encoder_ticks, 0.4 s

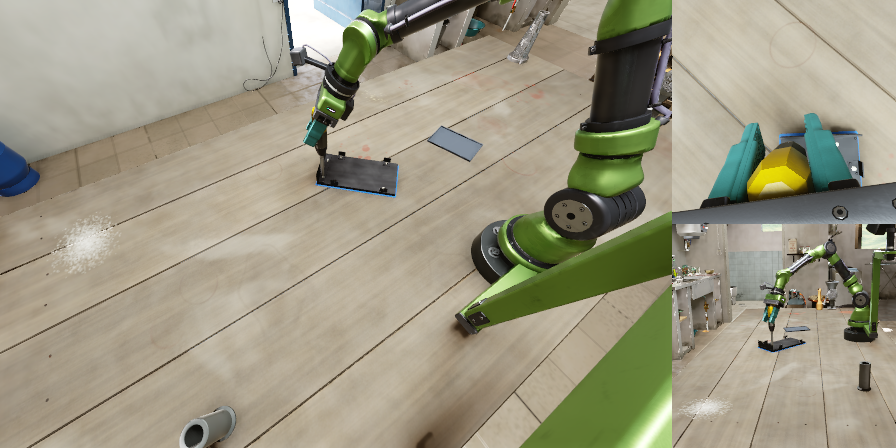R joints 10 31 45 96 -27 41 153, 465 251 159, 29 38 -88, 79 -61 0, 36. Camera 37 463 531, 43 -28 -85, -55 -84 0
2167,2405,2559,3142,1746,2511,3790,36

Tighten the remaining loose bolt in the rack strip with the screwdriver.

2174,2405,2566,3137,1748,2523,3774,26
